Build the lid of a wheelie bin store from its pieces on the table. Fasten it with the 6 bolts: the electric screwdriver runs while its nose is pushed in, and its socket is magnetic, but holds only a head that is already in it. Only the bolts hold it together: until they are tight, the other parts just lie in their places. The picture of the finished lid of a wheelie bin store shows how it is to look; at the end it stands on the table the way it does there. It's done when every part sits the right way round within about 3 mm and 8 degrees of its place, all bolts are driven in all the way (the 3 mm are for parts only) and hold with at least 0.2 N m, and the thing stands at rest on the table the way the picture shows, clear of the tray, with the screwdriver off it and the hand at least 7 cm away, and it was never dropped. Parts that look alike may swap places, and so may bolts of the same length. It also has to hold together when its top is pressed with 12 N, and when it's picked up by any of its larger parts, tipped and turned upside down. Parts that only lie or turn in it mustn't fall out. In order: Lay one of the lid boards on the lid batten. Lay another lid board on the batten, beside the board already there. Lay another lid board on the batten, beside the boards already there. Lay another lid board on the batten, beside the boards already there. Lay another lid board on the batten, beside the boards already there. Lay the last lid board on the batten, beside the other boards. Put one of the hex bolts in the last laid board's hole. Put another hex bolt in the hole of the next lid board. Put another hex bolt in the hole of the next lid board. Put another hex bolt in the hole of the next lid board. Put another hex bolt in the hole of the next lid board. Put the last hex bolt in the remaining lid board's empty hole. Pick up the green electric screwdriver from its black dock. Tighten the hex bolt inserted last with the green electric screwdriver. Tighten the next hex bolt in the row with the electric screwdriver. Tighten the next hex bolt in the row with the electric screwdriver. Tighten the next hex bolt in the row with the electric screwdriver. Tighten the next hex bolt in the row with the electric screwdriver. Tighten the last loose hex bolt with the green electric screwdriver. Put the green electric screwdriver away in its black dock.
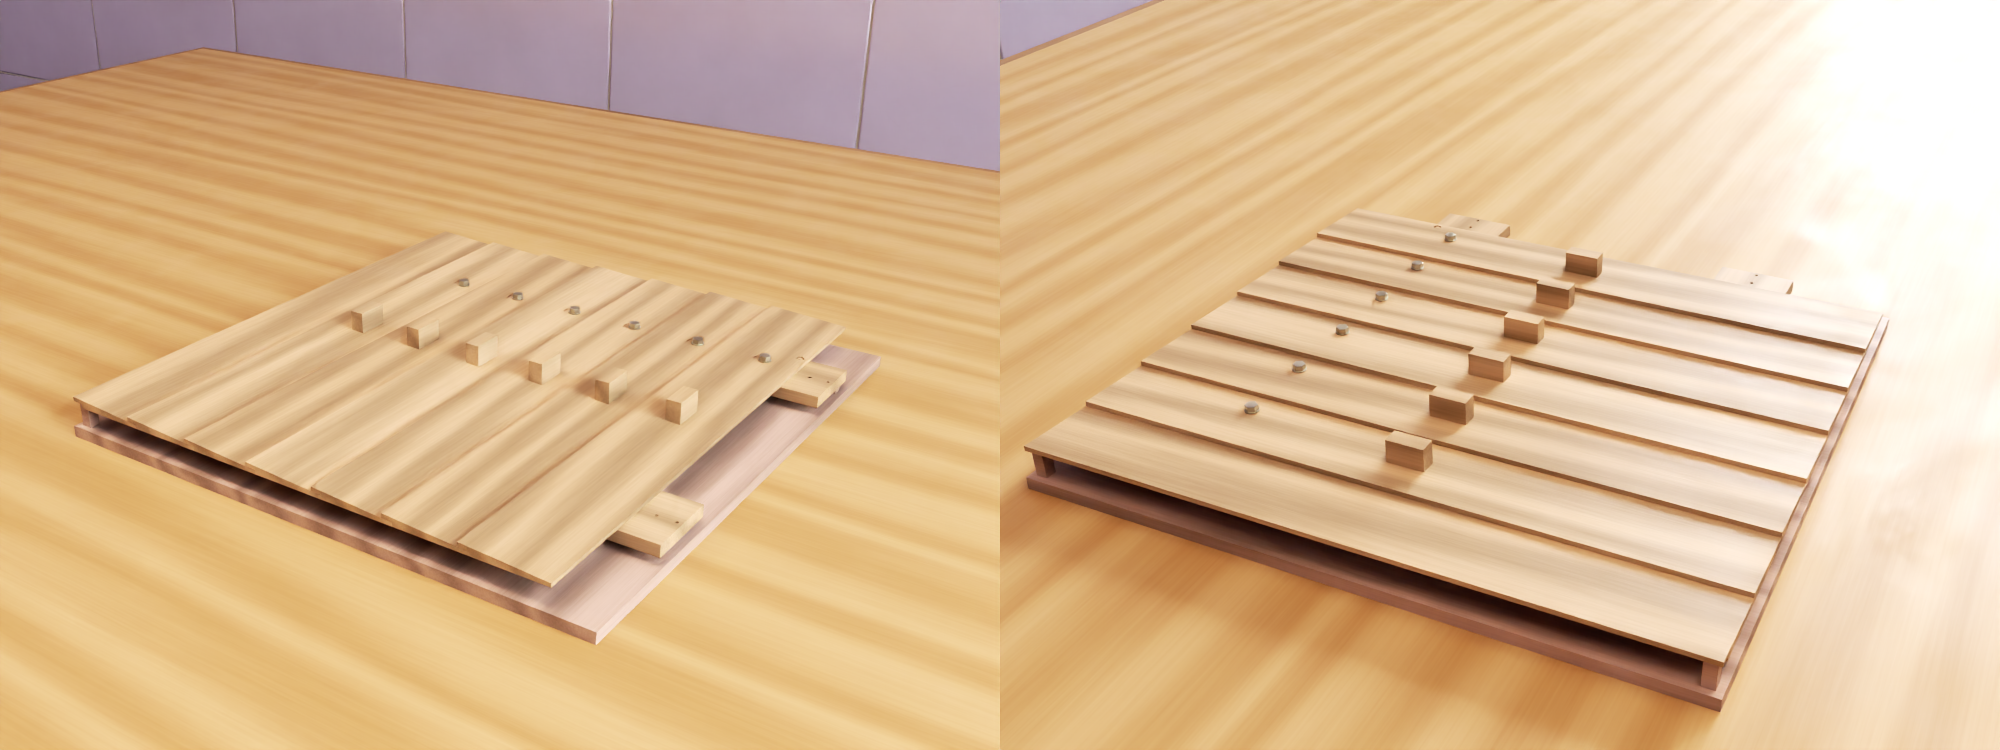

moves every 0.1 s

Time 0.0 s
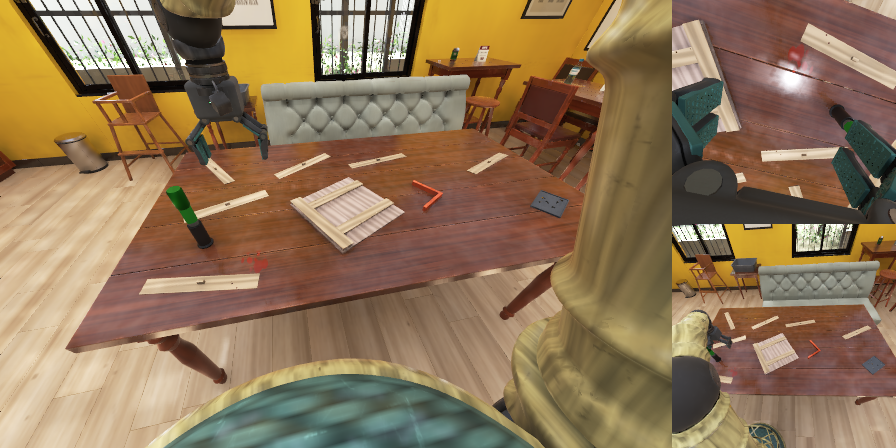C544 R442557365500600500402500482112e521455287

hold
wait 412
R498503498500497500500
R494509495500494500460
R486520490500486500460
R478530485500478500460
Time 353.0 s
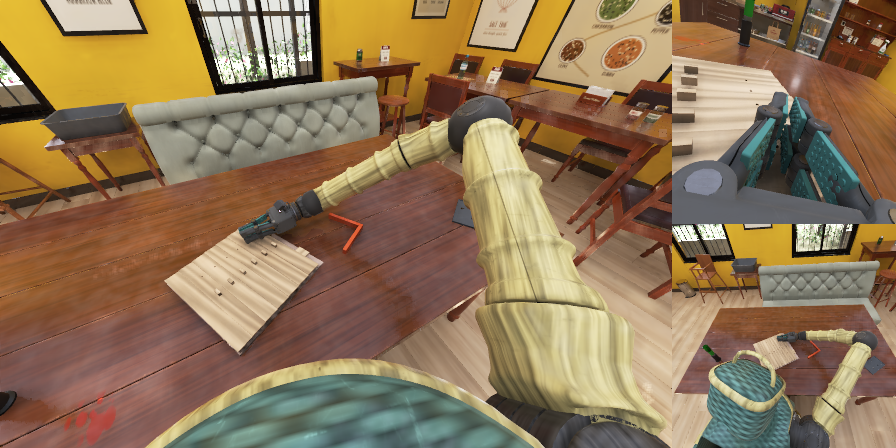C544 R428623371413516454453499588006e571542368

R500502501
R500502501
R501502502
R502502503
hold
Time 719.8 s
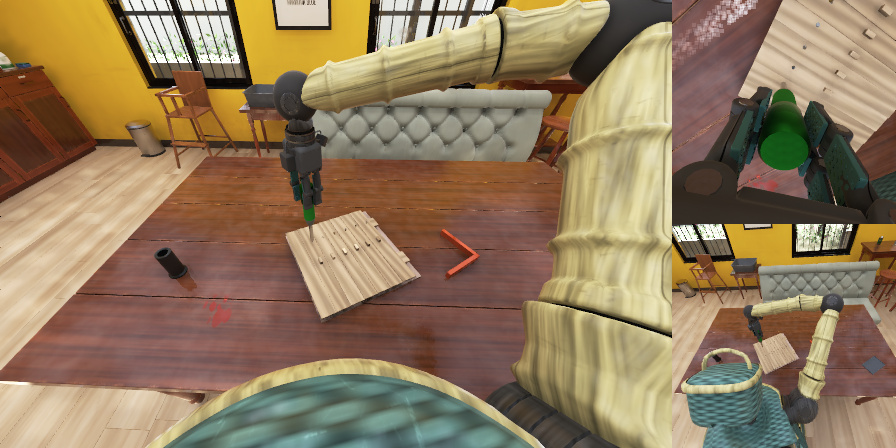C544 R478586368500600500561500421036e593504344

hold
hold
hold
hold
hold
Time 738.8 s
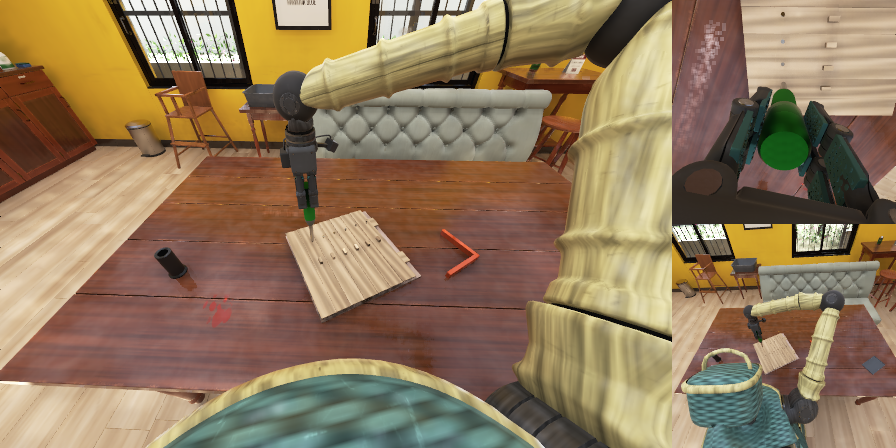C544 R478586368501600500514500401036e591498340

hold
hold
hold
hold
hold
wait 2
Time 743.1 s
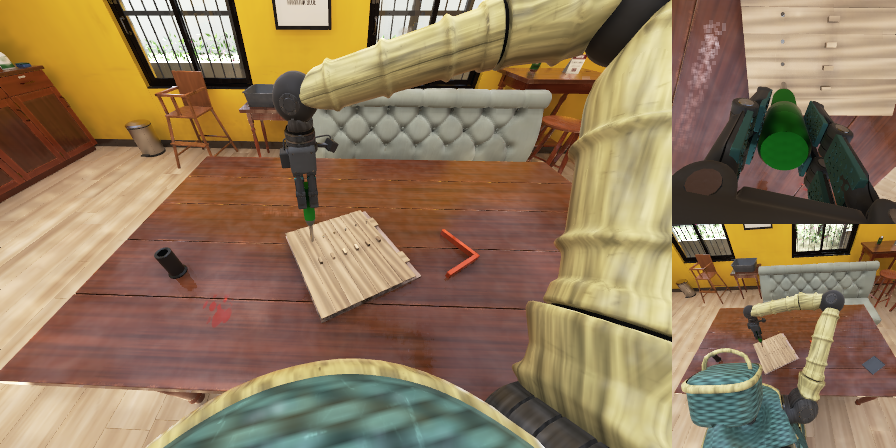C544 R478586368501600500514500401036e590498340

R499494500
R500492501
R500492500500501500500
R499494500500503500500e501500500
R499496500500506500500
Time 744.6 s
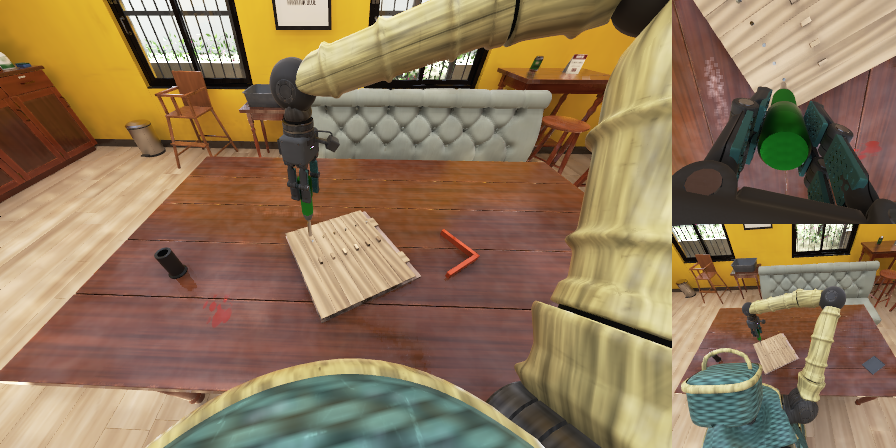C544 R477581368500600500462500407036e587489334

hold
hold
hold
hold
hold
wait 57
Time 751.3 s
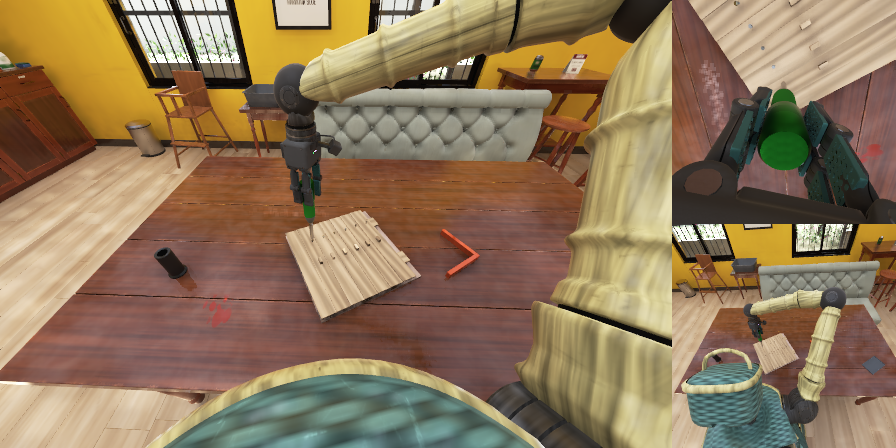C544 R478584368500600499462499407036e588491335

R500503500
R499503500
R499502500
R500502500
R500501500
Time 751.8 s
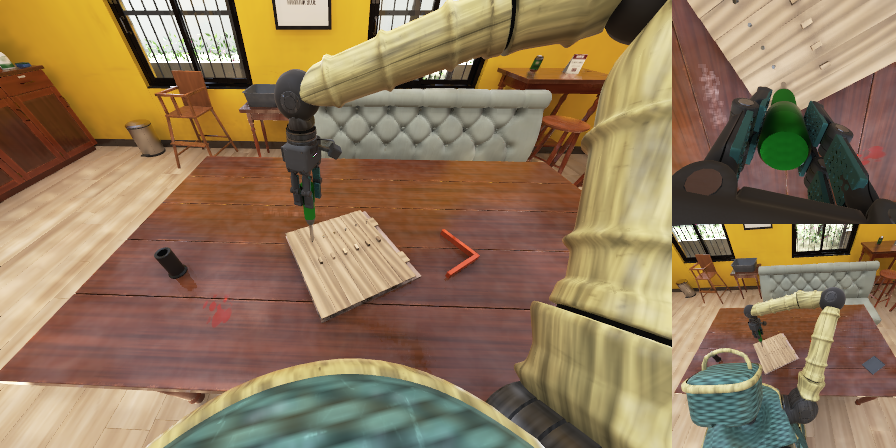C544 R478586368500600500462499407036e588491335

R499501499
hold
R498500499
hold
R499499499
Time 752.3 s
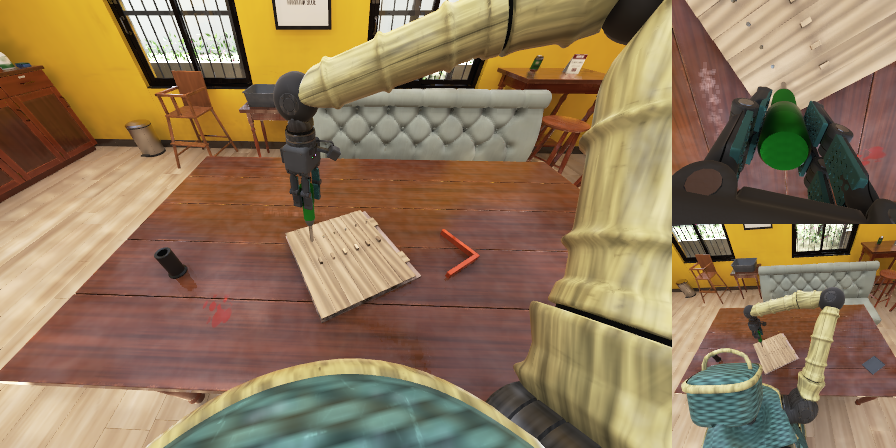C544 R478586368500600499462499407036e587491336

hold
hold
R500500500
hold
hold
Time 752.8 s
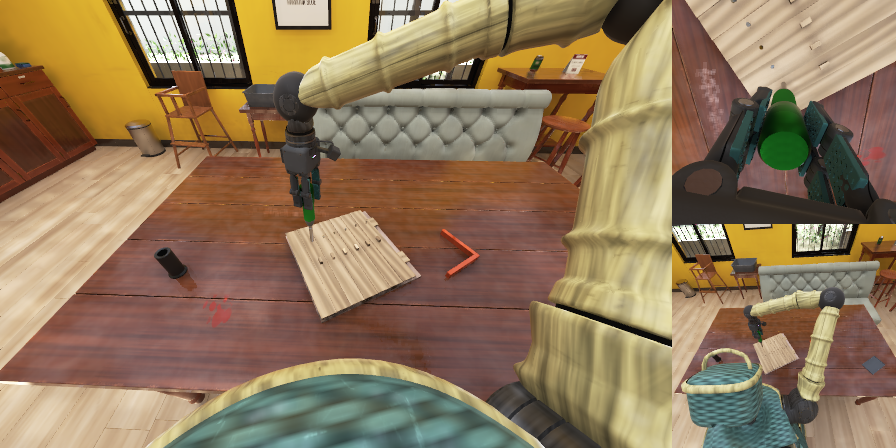C544 R478586368500600499462499407036e587491336

hold
hold
hold
hold
hold
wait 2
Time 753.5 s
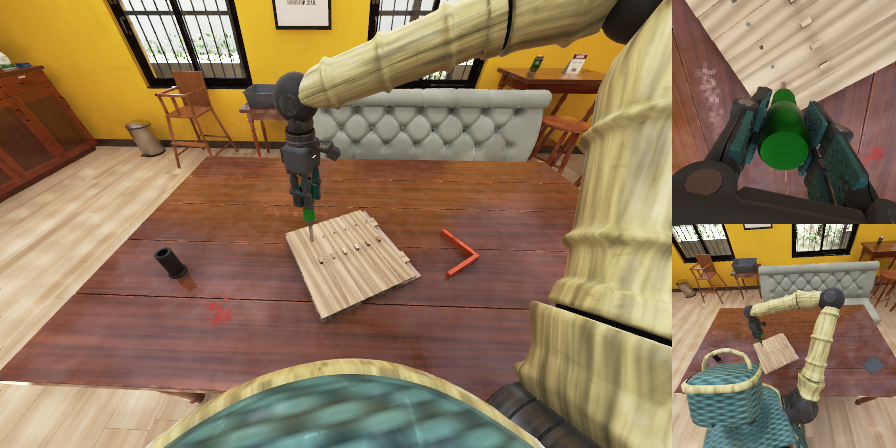C544 R478586368500600499462499407036e587491336

hold
hold
hold
hold
hold
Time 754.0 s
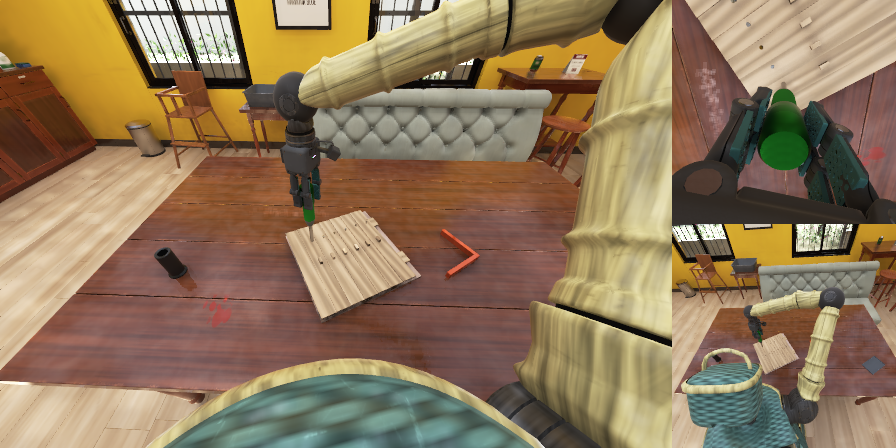C544 R478586368500600499462499407036e587491336

hold
hold
hold
hold
hold
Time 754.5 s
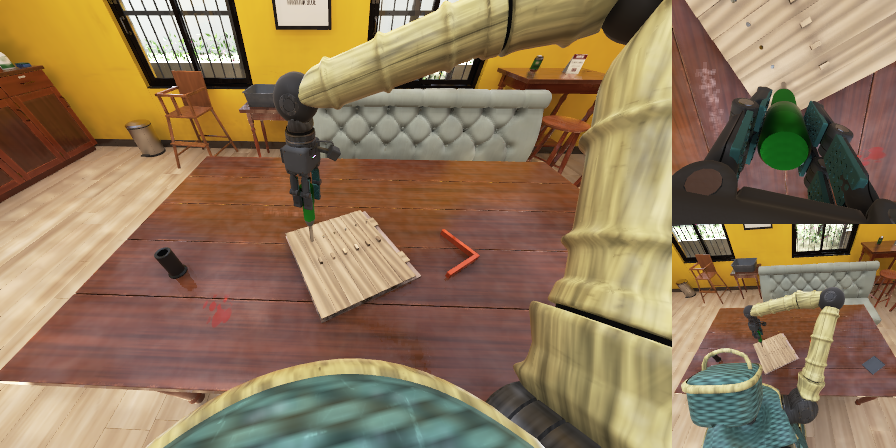C544 R478586368500600499462499407036e587491336

hold
hold
R500502500
R500504500
R500505500
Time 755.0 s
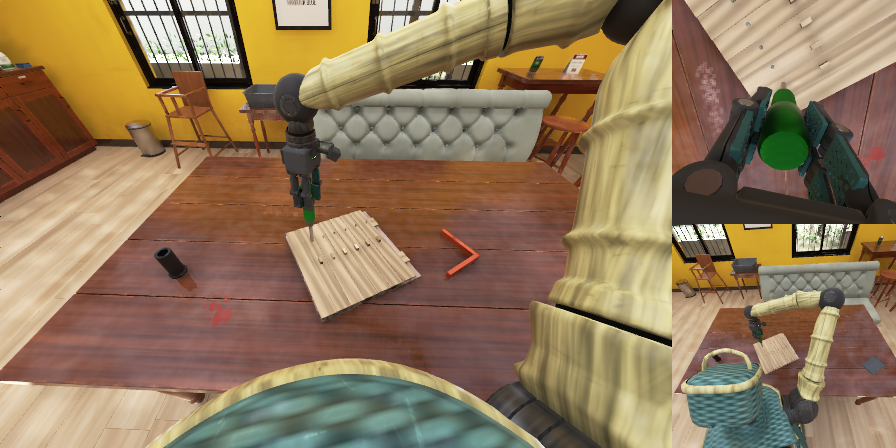C544 R478587368500600499462499407036e587491336

R500505500
R500505500
R500505501
R500505501
hold
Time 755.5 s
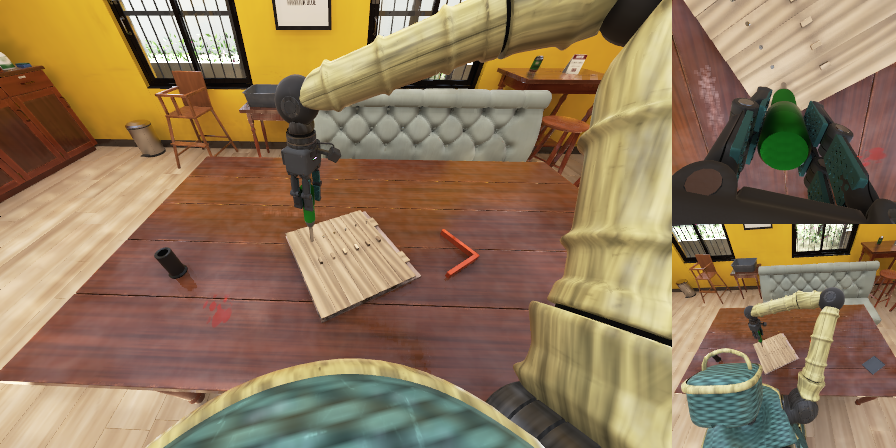C544 R478588368500600499462499407036e587492336

hold
hold
R499505500
hold
hold
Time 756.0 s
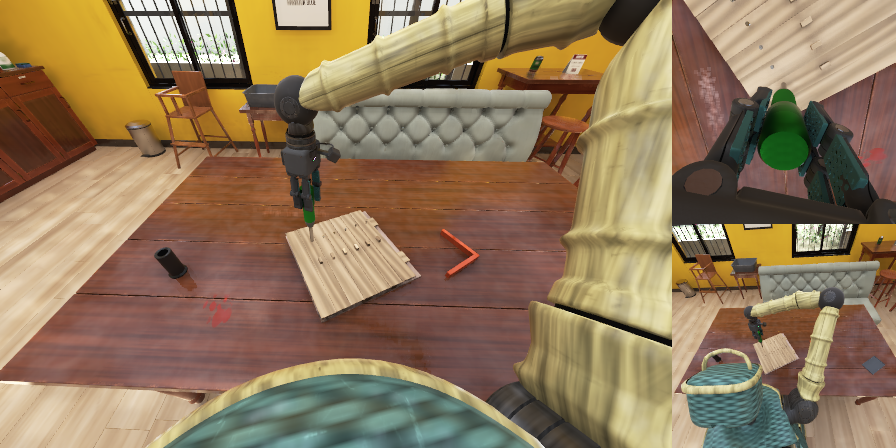C544 R478588368500600499462499407036e587492336

hold
hold
hold
hold
hold
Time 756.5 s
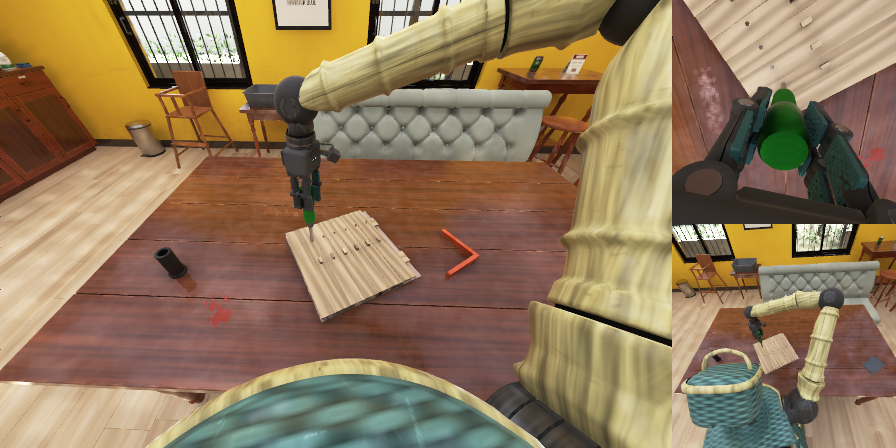C544 R478588368500600499462499407036e587492336

R500504500
hold
R500504500
R500505500
hold
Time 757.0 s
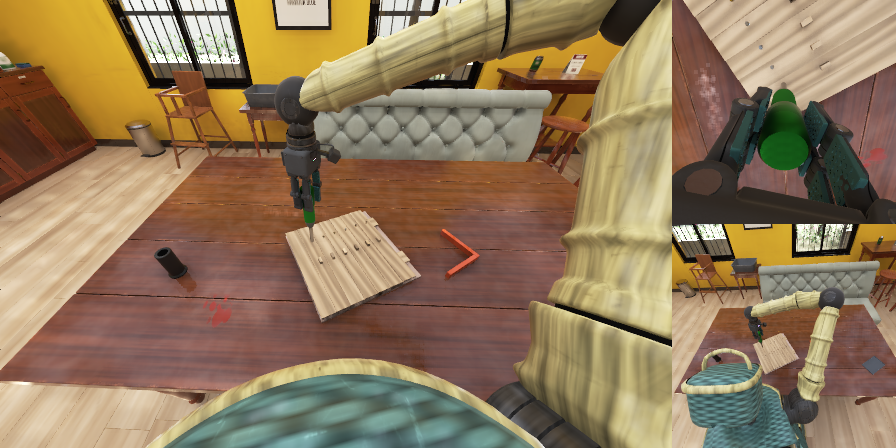C544 R478588368500600499462499407036e587492336

R499505500
hold
hold
R500505500
hold
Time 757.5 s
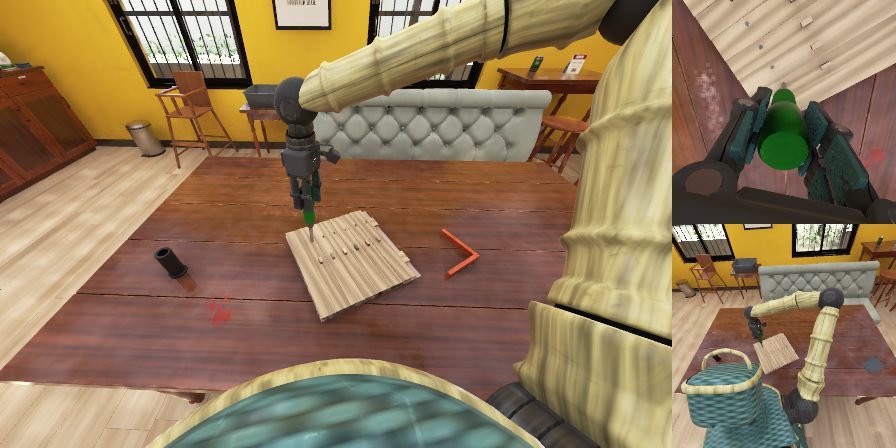C544 R478588368500600499462499407036e587492336

hold
hold
R499505500
hold
R500505500
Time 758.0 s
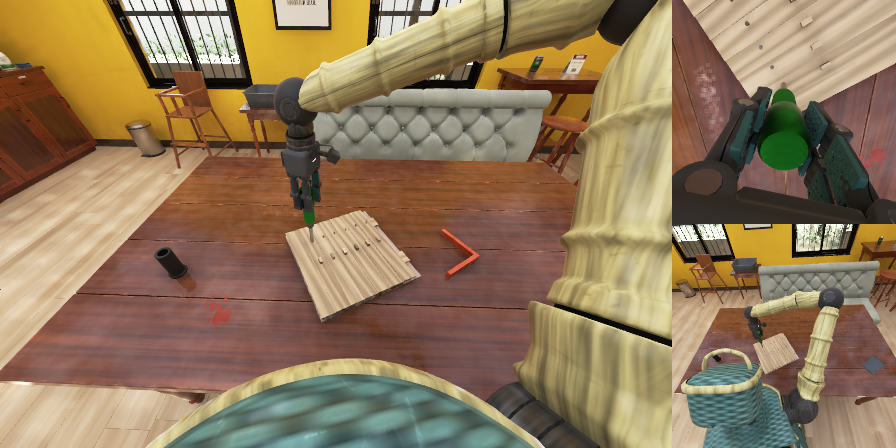C544 R478588368500600499462499407036e586492336

hold
R500505500
hold
hold
hold
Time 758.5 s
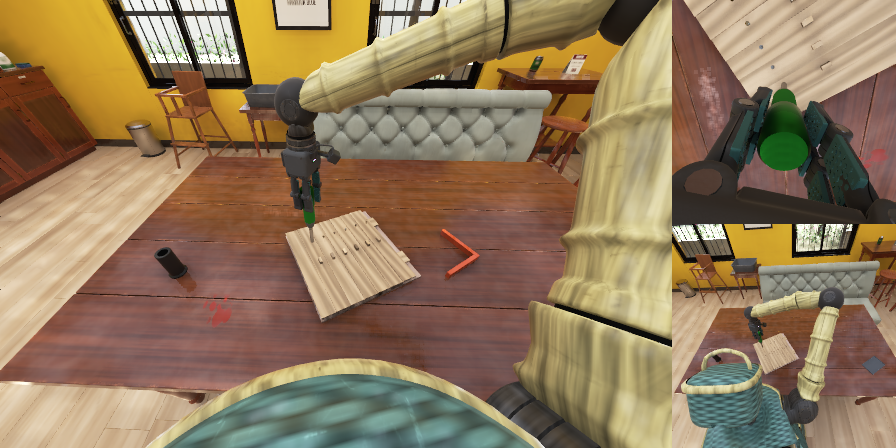C544 R478589368500600500462500407036e587492336

hold
hold
hold
hold
hold
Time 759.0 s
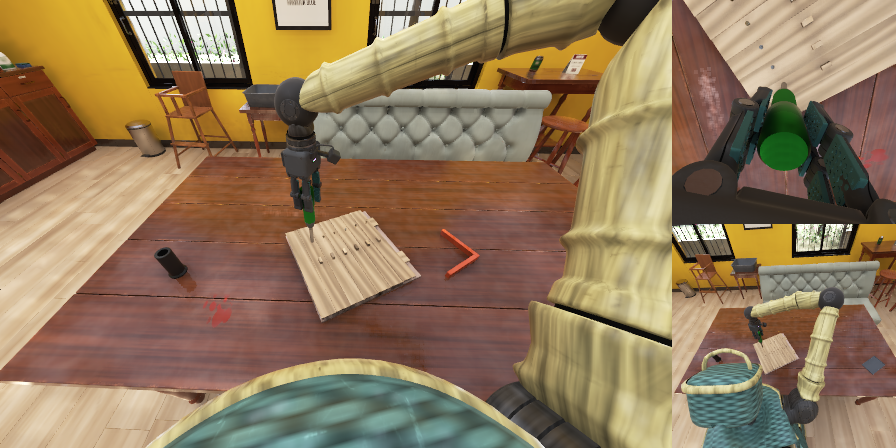C544 R478589368500600500462500407036e587492336

hold
hold
hold
hold
hold
hold
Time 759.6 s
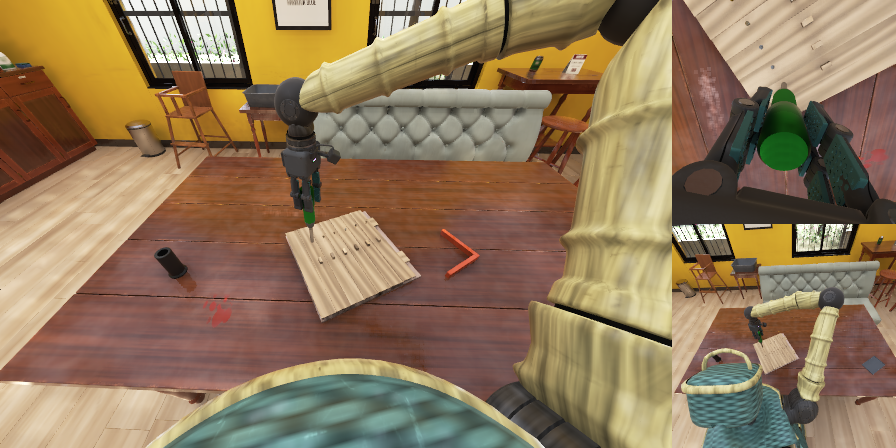C544 R478589368500600500462500407036e587492336

hold
hold
hold
hold
hold
hold
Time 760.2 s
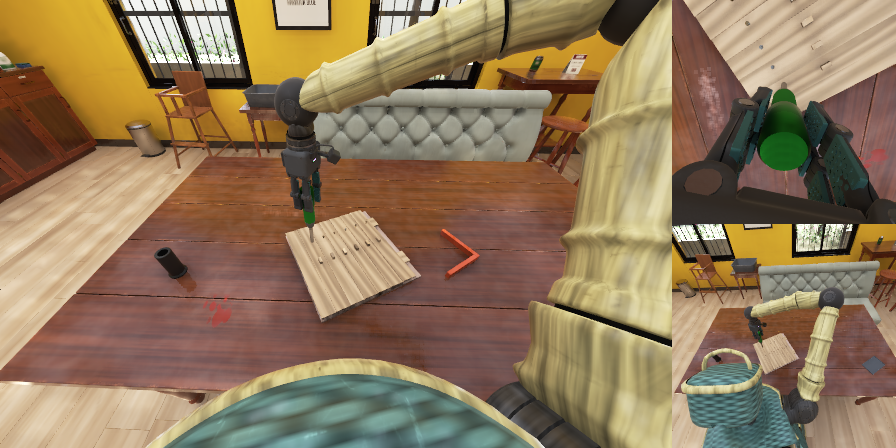C544 R478589368500600500462500407036e587492336

hold
hold
hold
hold
hold
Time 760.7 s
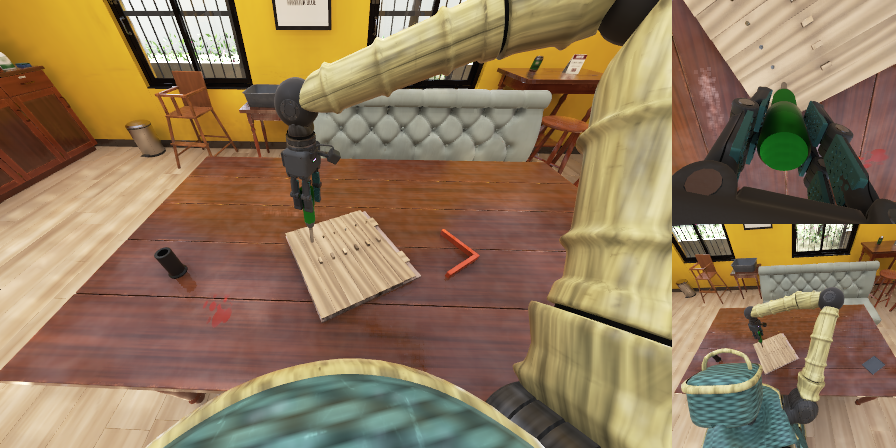C544 R478589368500600500462500407036e587492336

hold
hold
hold
hold
hold
hold
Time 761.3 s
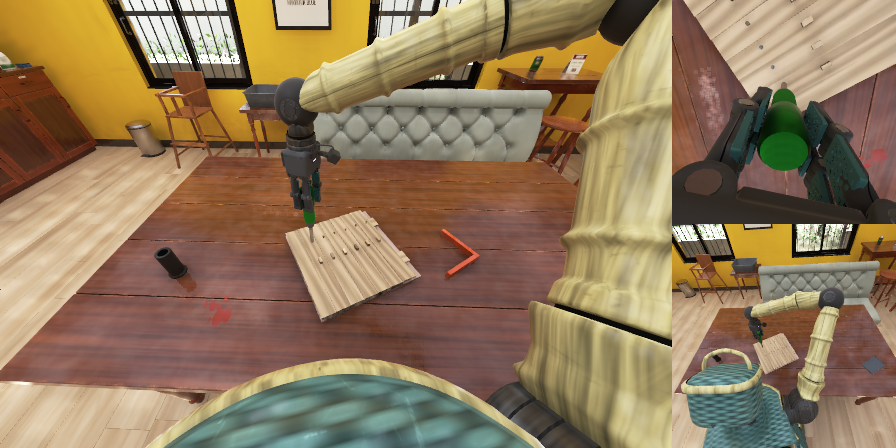C544 R478589368500600500462500407036e587492336

hold
hold
hold
hold
hold
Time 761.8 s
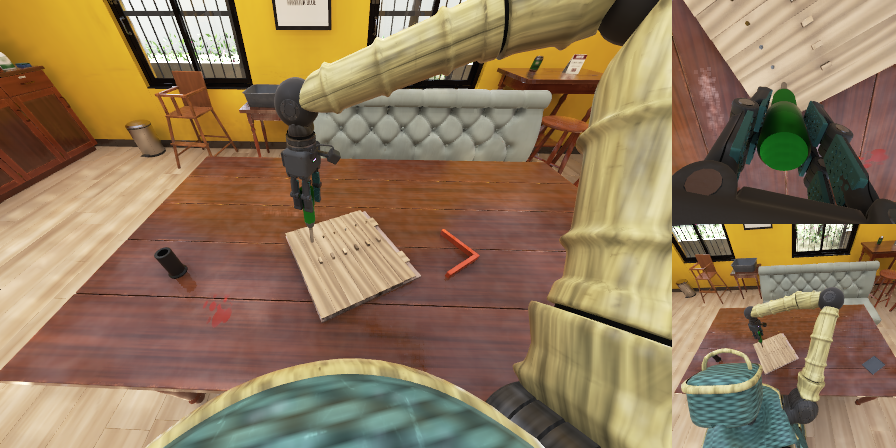C544 R478589368500600500462500407036e587492336

hold
hold
hold
hold
hold
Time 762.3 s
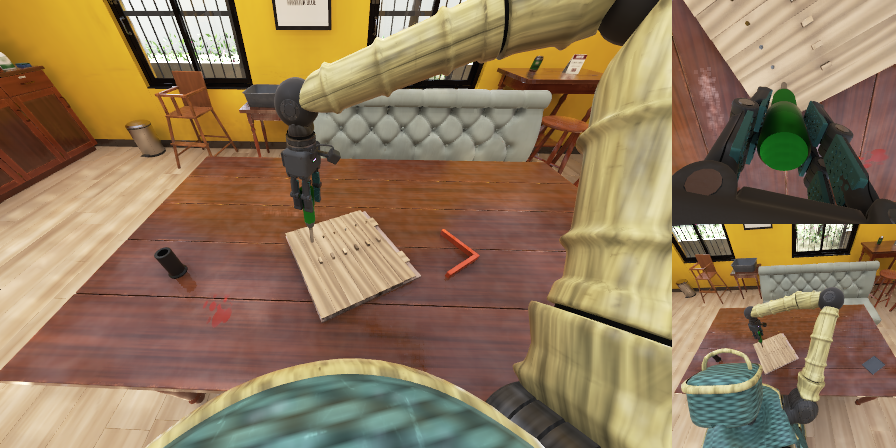C544 R478589368500600500462500407036e587492336

hold
hold
hold
hold
hold
hold
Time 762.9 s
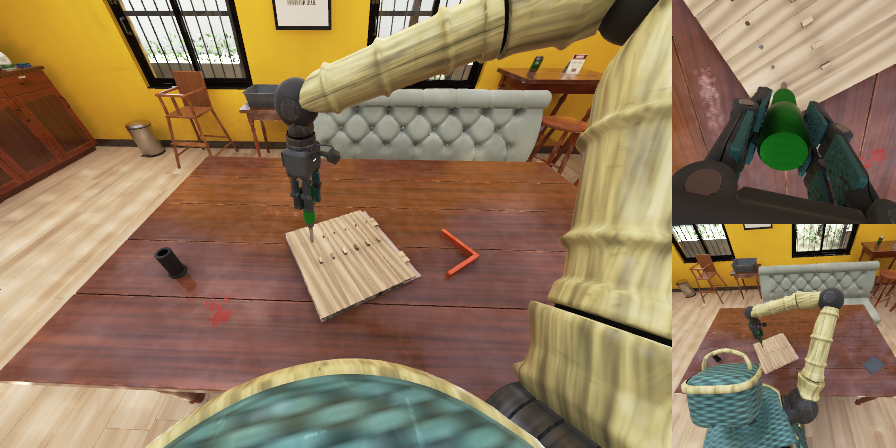C544 R478589368500600500462500407036e587492336

hold
hold
hold
hold
hold
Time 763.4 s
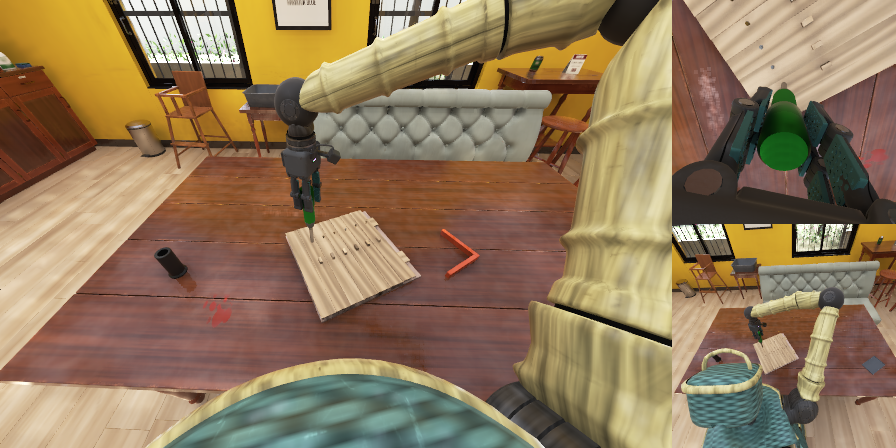C544 R478589368500600500462500407036e587492336

hold
hold
hold
hold
hold
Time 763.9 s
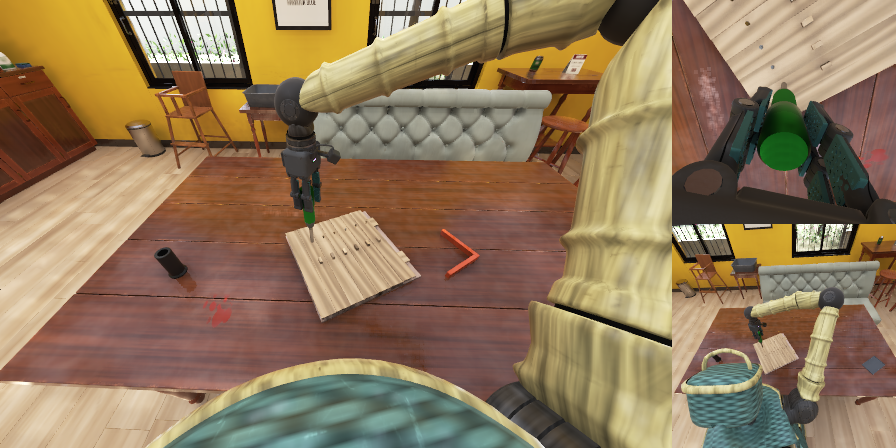C544 R478589368500600500462500407036e587492336

hold
hold
hold
hold
hold
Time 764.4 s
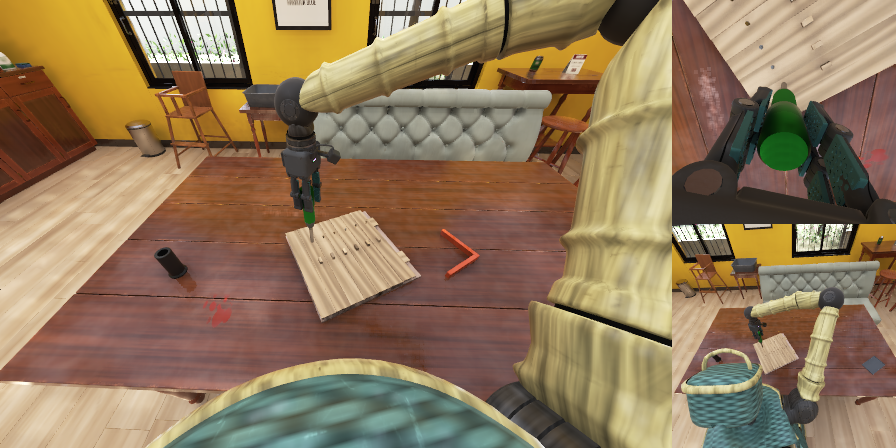C544 R478589368500600500462500407036e587492336

hold
hold
hold
hold
hold
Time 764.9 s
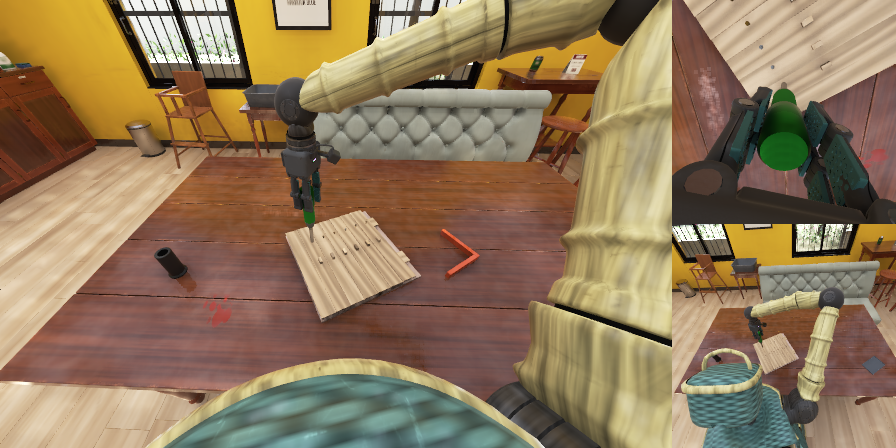C544 R478589368500600500462500407036e587492336

hold
hold
hold
hold
hold
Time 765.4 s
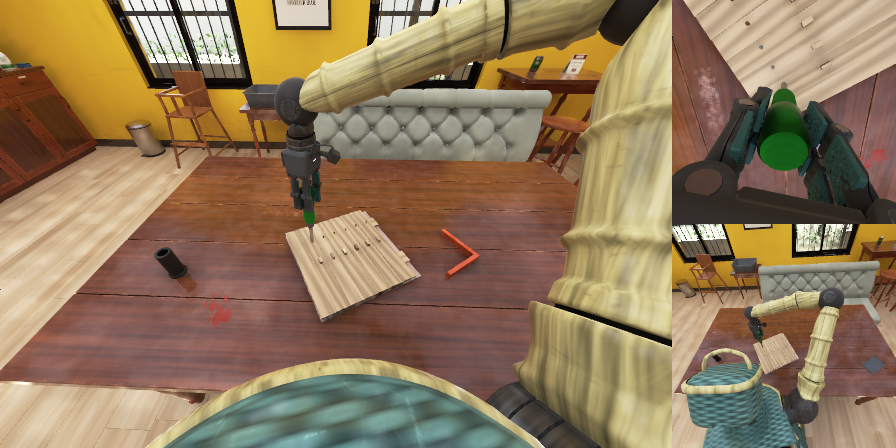C544 R478589368500600500462500407036e587492336

hold
hold
hold
hold
hold
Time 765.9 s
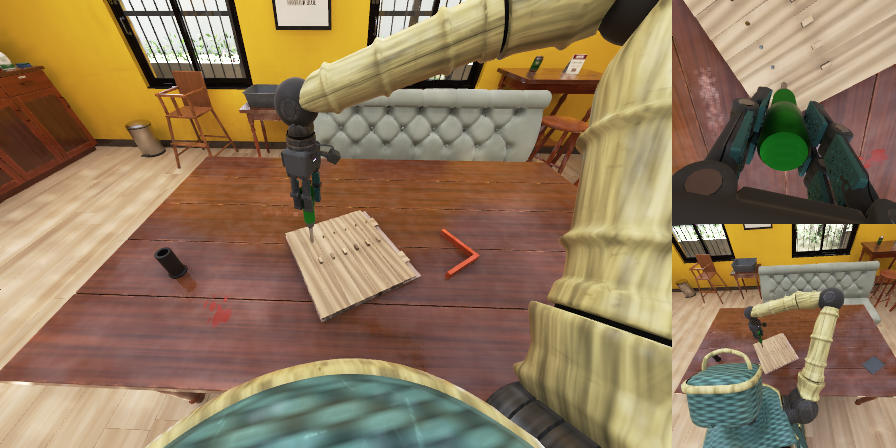C544 R478589368500600500462500407036e587492336

hold
hold
hold
hold
hold
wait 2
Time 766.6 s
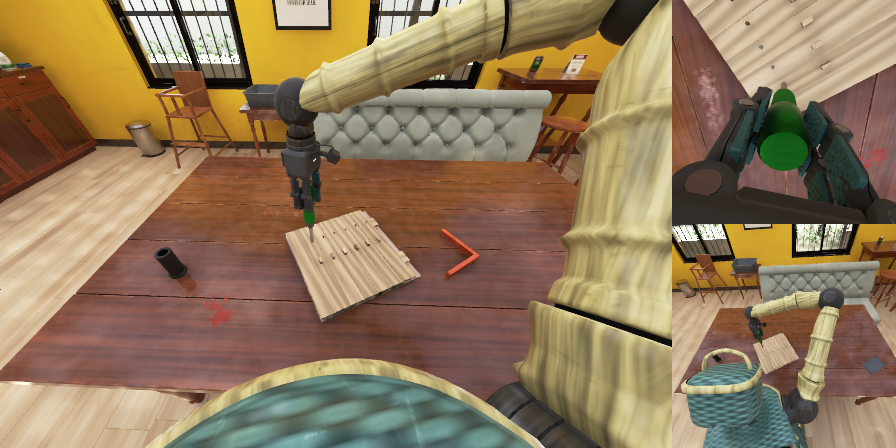C544 R478589368500600500462500407036e587492336

hold
hold
hold
hold
hold
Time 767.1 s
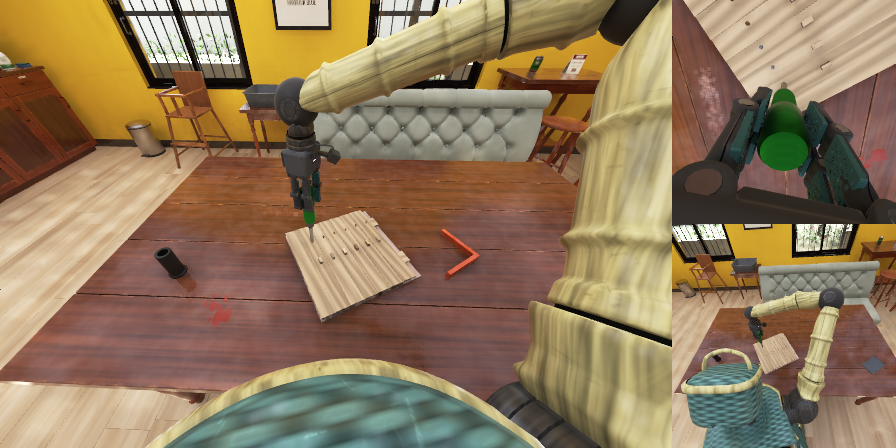C544 R478589368500600500462500407036e587492336

hold
hold
hold
hold
hold
hold
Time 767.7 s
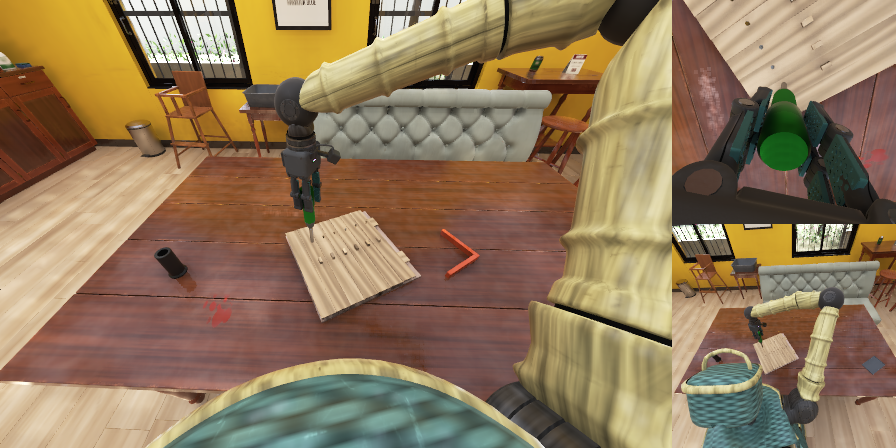C544 R478589368500600500462500407036e587492336

hold
hold
hold
R499497500e502502501
R499482500
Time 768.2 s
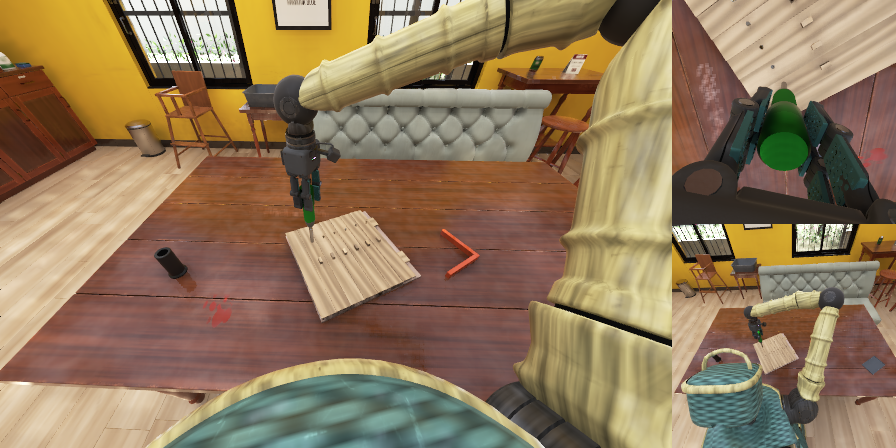C544 R478587368500600499462499407036e587492336

R503476502
R510480505
R516491509e515504497
R518498511
R514499508
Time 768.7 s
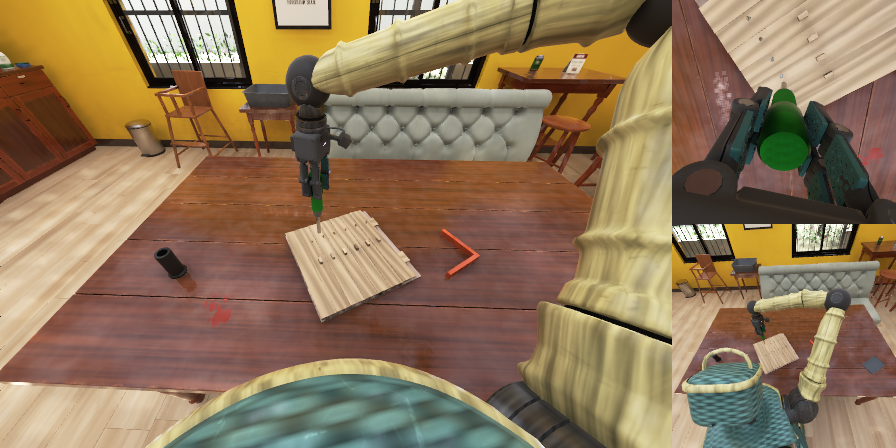C544 R484581372499600499462499407036e593492333

R506498503501500500500
hold
hold
R500499499
hold
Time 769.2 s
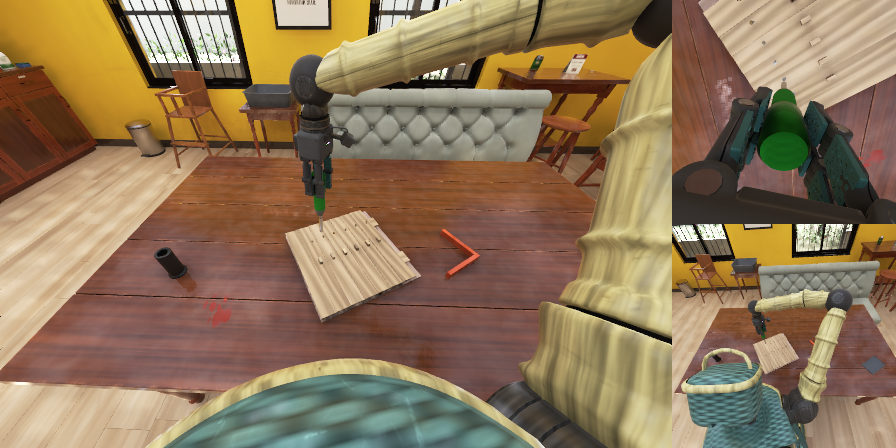C544 R485581373499600500462500407036e595492332

hold
hold
hold
hold
hold
hold
hold
hold
hold
hold
R500499500
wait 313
R500499499500502500500
R500500499500506500500
R500500499500510500500
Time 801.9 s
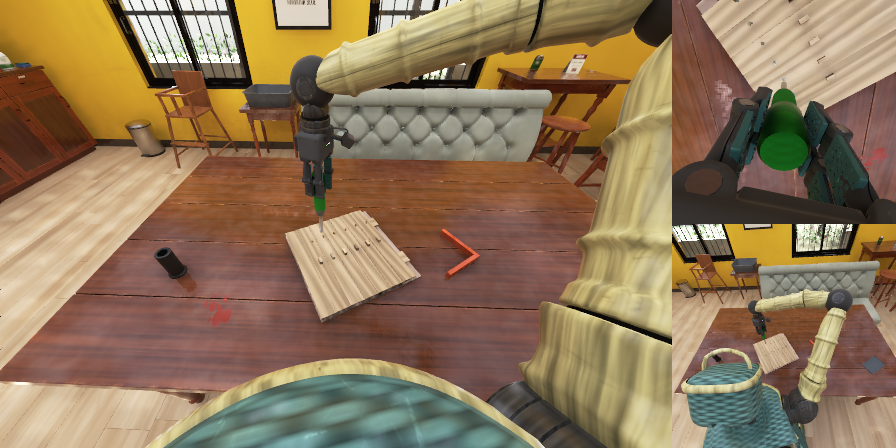C544 R485581372499600500459500409036e595491332

R501500500500513500500e498496497
R501500500500515500500
R501501500500516500500
R501501500500516500500
R501501500500515499500
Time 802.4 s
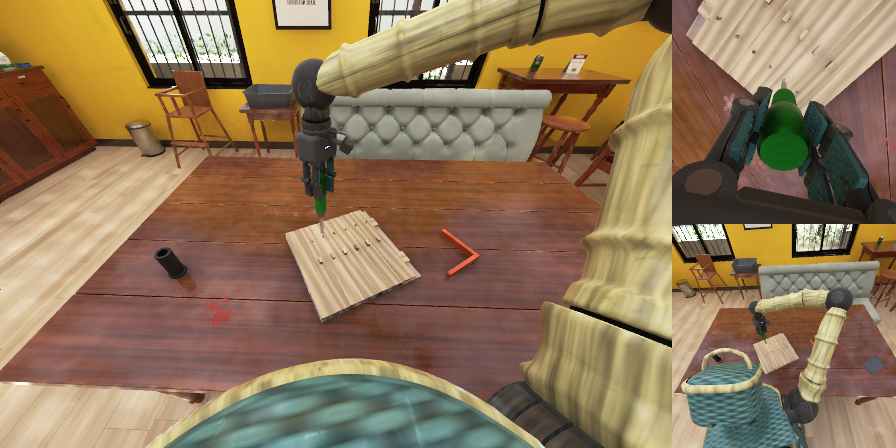C544 R486582372499600500438500422036e593488330

R501500500500514499500e497495496
R500500500500512500500
R501501500500509500500
R500503500
R500504499
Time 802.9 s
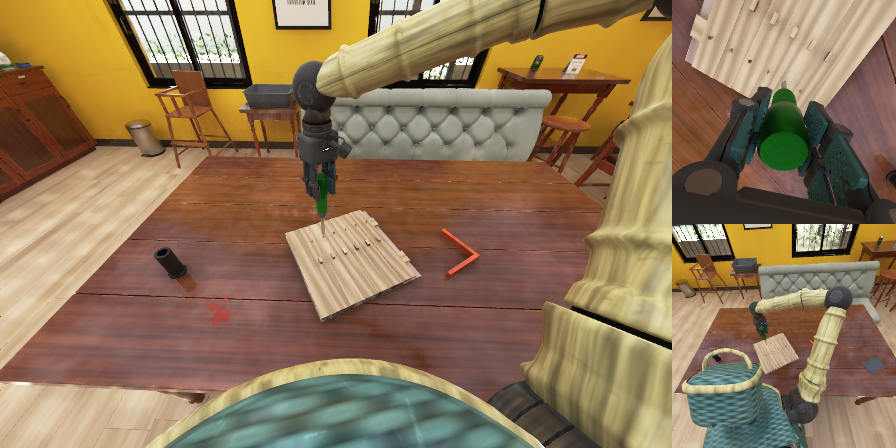C544 R486583373500600500422500437036e591486329

R500505499
R500503500
R500502500
R499501500
R500501499
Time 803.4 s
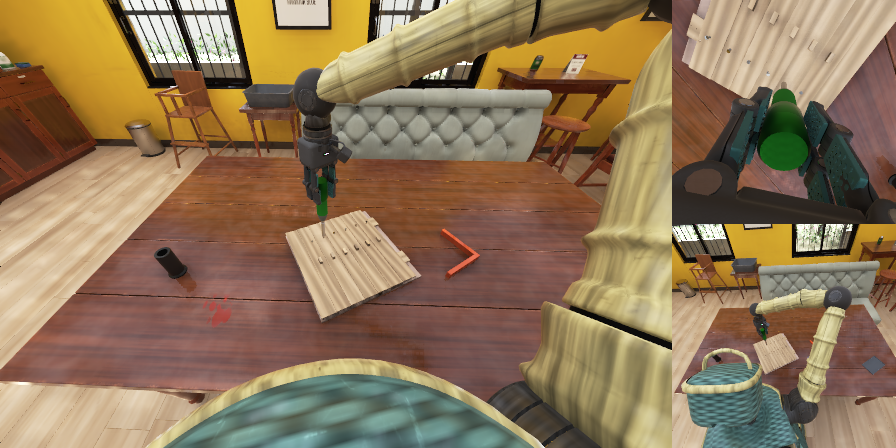C544 R487586373500600500422500437036e591486329

R500501499
R500501498
R500500498
R500500498500500500500
hold
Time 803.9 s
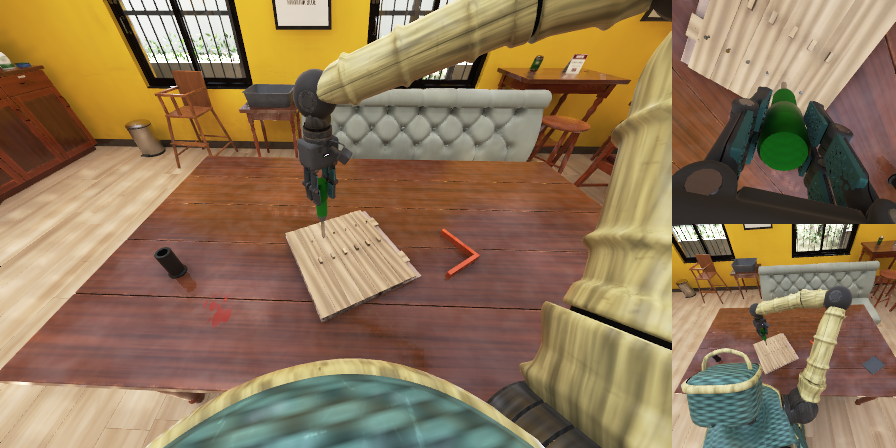C544 R487586372500600501422500437036e591486329

R500501499
R500501500
hold
hold
hold
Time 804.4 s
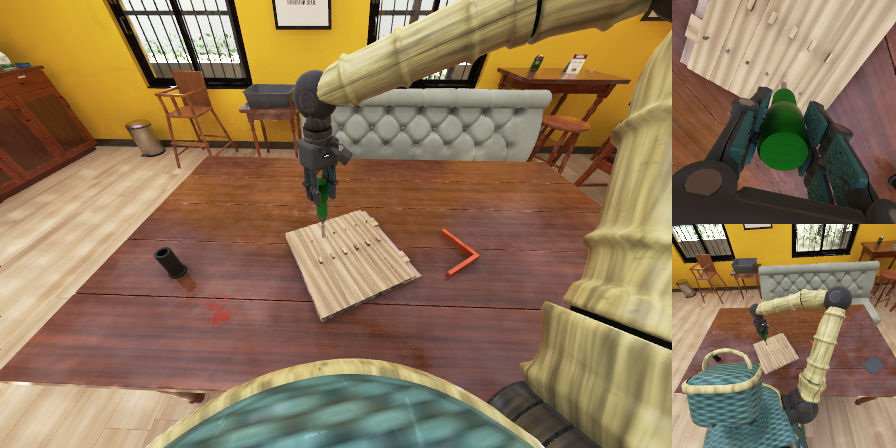C544 R487586372500600500422500437036e591486329

hold
hold
hold
hold
hold
hold
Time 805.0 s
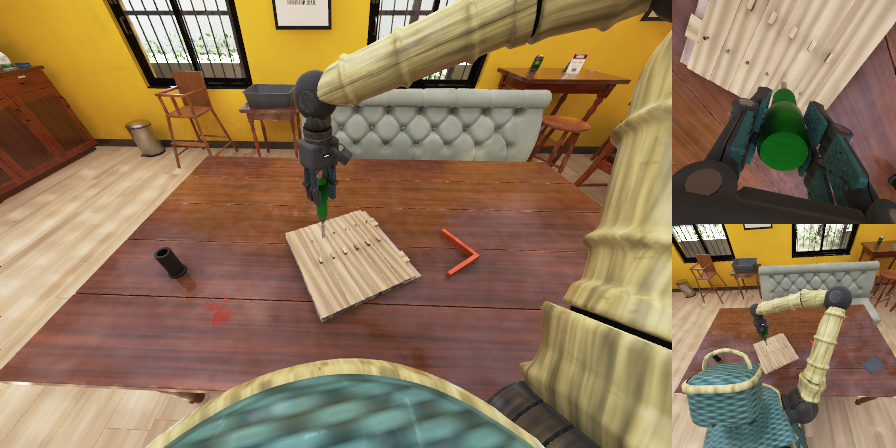C544 R487586372500600500422500437036e591486329

hold
hold
hold
hold
hold
